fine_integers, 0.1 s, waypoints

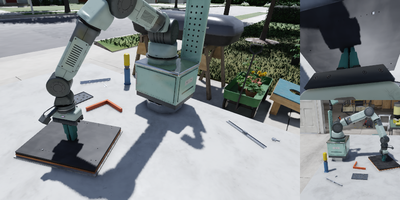R 500 -94 40, -1 0 -100, 41 -91 0, 7. Camera 778 489 527, -70 -53 -48, -61 79 3
49951,-9420,3983,30712,6576,-179,743

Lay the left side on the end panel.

49988,-9566,3859,30710,6712,-93,0
